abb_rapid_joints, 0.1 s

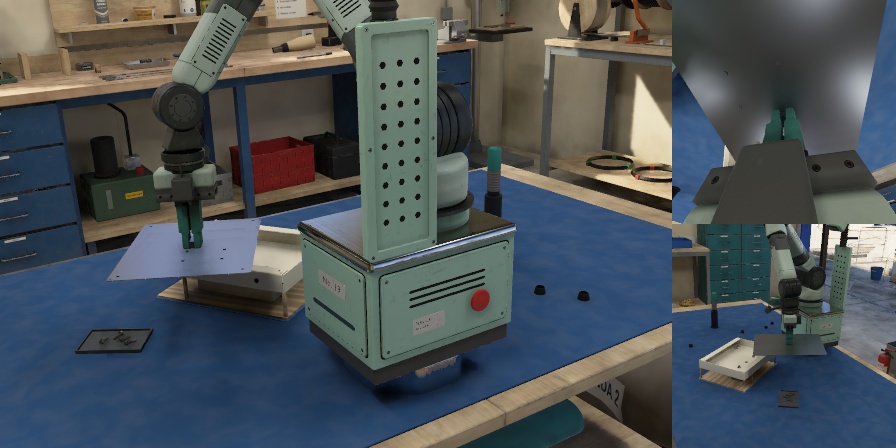R joints -6 38 46 125 -44 36 -69, 268 241 183, -4 2 -100, 46 89 0, 8. Camera -847 588 608, 82 -46 -34, -50 -86 -5
MoveAbsJ [-6.4,38.0,46.1,125.2,-43.5,35.5,-68.8], vmax, fine, tool0;
g_MoveTo 7.5;

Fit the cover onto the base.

MoveAbsJ [0.1,38.6,48.2,125.4,-46.0,37.3,-80.6], vmax, fine, tool0;
g_MoveTo 0.2;
